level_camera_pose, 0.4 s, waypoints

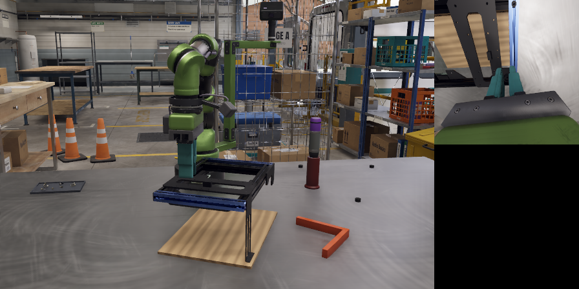R -61 243 823, 0 100 0, -17 0 -98, 15. Camera 431, 0 22 97, 100 0 0
R485561456500600500483500402015

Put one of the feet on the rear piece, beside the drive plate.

R473565455500600499472500404000
